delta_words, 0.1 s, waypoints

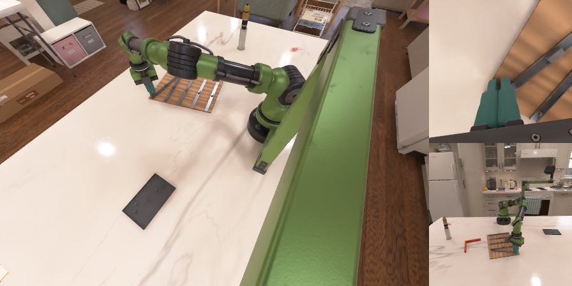R -292 505 567, 0 100 1, 91 0 41, 5. Camera 530, 0 87 50, 100 0 0

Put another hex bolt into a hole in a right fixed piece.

R open 8
